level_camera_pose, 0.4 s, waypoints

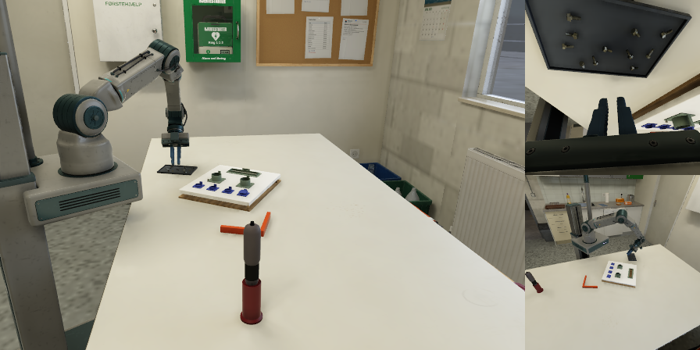R -350 511 1542, 8 79 -60, 99 -1 13, 12. Base. Camera 569, 1 34 94, 100 -2 0
R413628636508579440599499513012 B500500500

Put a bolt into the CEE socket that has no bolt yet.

R404629647550560438578499562012
